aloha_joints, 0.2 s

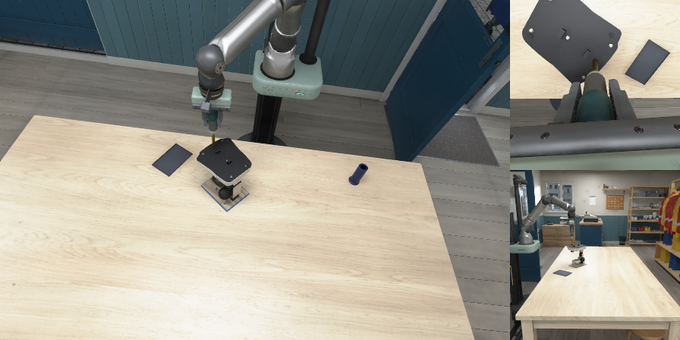R joints -2 34 -39 82 23 71 138, 564 -222 1100, 1 0 -100, 6 -100 0, 34. Torso joints 561. Base. Camera 1214 -108 1788, -57 4 -82, -7 99 9
[-0.042, 0.602, -0.678, 1.438, 0.395, 1.232, 2.400, 0.31, 0.561, 0.000, 0.000, 0.000]

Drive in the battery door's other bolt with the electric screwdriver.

[-0.042, 0.608, -0.677, 1.445, 0.396, 1.223, 2.400, 0.22, 0.561, 0.000, 0.000, 0.000]
